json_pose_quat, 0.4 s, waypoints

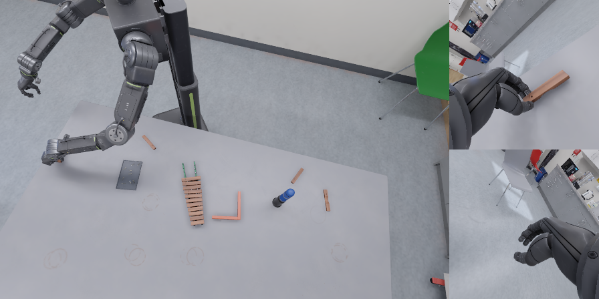R 651 -158 82, -1 -1 -100, 100 5 -1, 22, tips 12 22 104, 19 57 106, 5 56 106, -8 33 55, -18 32 50. L 617 226 22, 1 0 -100, -91 41 -1, 12, tips 12 -25 104, 20 -48 106, 6 -49 106, -9 -36 47, -18 -35 43. Base. Camera 76 900 1137, -20 -35 -92, -92 38 5
{"right": {"position": [0.651, -0.158, 0.082], "rotation": [0.002, -0.690, -0.724, 0.006], "gripper": 0.022, "thumb": [0.012, 0.022, 0.104], "index": [0.019, 0.057, 0.106], "middle": [0.005, 0.056, 0.106], "ring": [-0.008, 0.033, 0.055], "little": [-0.018, 0.032, 0.050]}, "left": {"position": [0.617, 0.226, 0.022], "rotation": [0.002, -0.542, 0.840, -0.003], "gripper": 0.012, "thumb": [0.012, -0.025, 0.104], "index": [0.020, -0.048, 0.106], "middle": [0.006, -0.049, 0.106], "ring": [-0.009, -0.036, 0.047], "little": [-0.018, -0.035, 0.043]}, "base": [0.000, 0.000, 0.000]}

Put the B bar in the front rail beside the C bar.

{"right": {"position": [0.651, -0.157, 0.082], "thumb": [0.013, 0.023, 0.105], "ring": [-0.009, 0.033, 0.055]}, "left": {"position": [0.581, 0.239, 0.075], "rotation": [-0.001, -0.449, 0.893, -0.004], "gripper": 0.000, "thumb": [0.014, -0.040, 0.100], "index": [0.018, -0.039, 0.103], "middle": [0.005, -0.042, 0.102], "little": [-0.018, -0.034, 0.044]}}
